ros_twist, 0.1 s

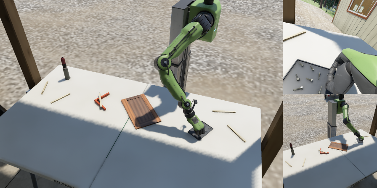R 272 -502 20, 13 16 -98, 87 -49 4, 0, tips 18 39 106, 19 52 108, 6 44 69, -10 41 60. Base. Camera 474 -1543 1197, -39 65 -65, 86 51 -1

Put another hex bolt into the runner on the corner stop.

twist: {linear: {x: 0.027, y: -0.010, z: 0.008}, angular: {x: -0.07, y: -0.04, z: 0.09}}
gripper: {position: 0.000}
thumb: {thumb_x: 0.000, thumb_y: 0.000, thumb_z: 0.000}
index: {index_x: 0.000, index_y: 0.000, index_z: 0.000}
middle: {middle_x: 0.000, middle_y: 0.000, middle_z: 0.000}
ring: {ring_x: 0.000, ring_y: 0.000, ring_z: 0.000}
cmd_vel: {linear: {x: 0.000, y: 0.000}, angular: {z: 0.00}}
